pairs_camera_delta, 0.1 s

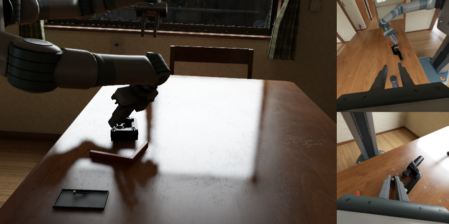R -164 30 1233, -49 55 67, 70 -20 68, 17. L -80 -320 1605, -6 81 -58, -100 -5 3, 38. Base. Camera 490, 4 -95 -31

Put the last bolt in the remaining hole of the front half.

R: position x=-2 y=-19 z=-17 rotation rx=-0.4 ry=+3.9 rz=+0.9 grip=+13 | L: position x=+0 y=+0 z=+0 | base forward=+0 left=+0 turn_left=+0.0
